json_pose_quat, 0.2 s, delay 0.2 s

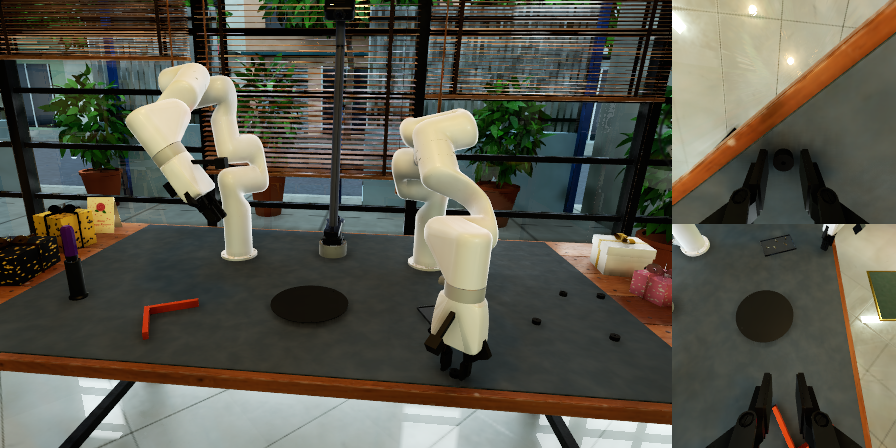R 469 -244 270, 0 58 -82, 100 0 0, 25. L 657 317 31, 0 0 -100, -64 -77 0, 33. Camera 1378 136 528, -95 -9 -29, -10 100 2
{"right": {"position": [0.469, -0.244, 0.270], "rotation": [0.215, -0.673, -0.675, -0.212], "gripper": 0.025}, "left": {"position": [0.657, 0.317, 0.031], "rotation": [0.001, 0.940, -0.340, 0.002], "gripper": 0.033}}

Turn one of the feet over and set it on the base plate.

{"left": {"position": [0.657, 0.318, 0.030], "gripper": 0.000}}
